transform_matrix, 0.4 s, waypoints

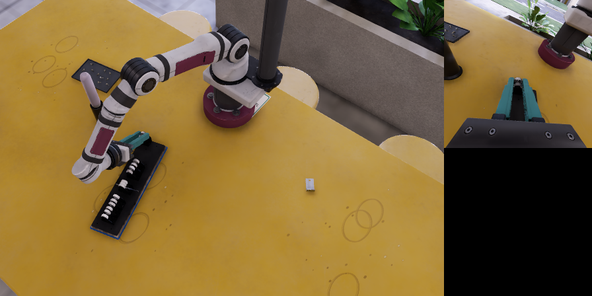R 283 -116 817, -84 -14 -52, -29 93 21, 18. Camera 673 495 1875, -41 -32 -85, -62 79 0
matrix: -0.453 -0.286 -0.844 0.283 -0.325 0.935 -0.143 -0.116 0.830 0.210 -0.517 0.817; gripper: 0.018

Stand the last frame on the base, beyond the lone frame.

matrix: -0.454 -0.287 -0.843 0.283 -0.323 0.935 -0.144 -0.116 0.830 0.207 -0.518 0.815; gripper: 0.033
